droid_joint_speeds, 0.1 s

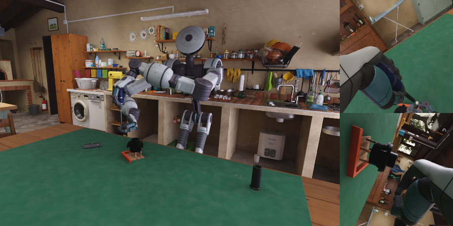R joints 65 57 -73 112 -42 -28 26, 764 -178 152, 97 -16 -20, 19 98 10, 0, tips 25 49 133, 28 67 135, 9 56 79. L joints 100 10 -71 94 39 -96 72, 759 -177 336, 3 -3 -100, -100 1 -3, 27, tips 21 -33 153, 33 -80 154, 9 -81 154. Torso joints 480. Base. Camera 1669 665 531, -86 -46 -21, -48 88 2

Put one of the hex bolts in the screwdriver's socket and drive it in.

[0.00, 0.00, 0.00, 0.00, 0.00, 0.00, 0.00, 1.00, 0.000, 0.000, 0.000, 0.000, 0.000, 0.000, 0.000, 0.000, 0.000, 0.01, 0.00, 0.01, 0.01, 0.01, -0.01, 0.00, 0.90, 0.000, 0.000, 0.000, 0.000, 0.000, 0.000, 0.000, 0.000, 0.000, 0.000, 0.000, 0.000, 0.00]
